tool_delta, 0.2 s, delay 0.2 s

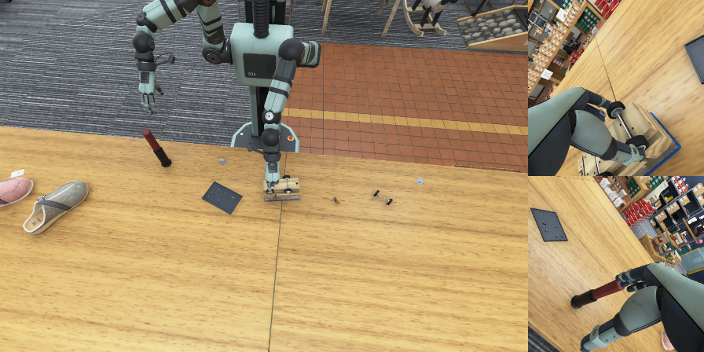R -421 696 724, 0 100 0, -12 0 -99, 81, tips 13 -10 103, 18 89 104, 3 89 105, -11 90 102. L 13 893 466, 0 100 -1, -7 1 100, 43, tips 13 -3 106, 13 -79 106, 5 -38 52, -8 -36 46. Base. Camera 983, -1 87 49, 100 1 0

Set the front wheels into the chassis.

R500500500500500500500 L500501506499501500485t501486500i500512501m500500500r500500500 B500500500
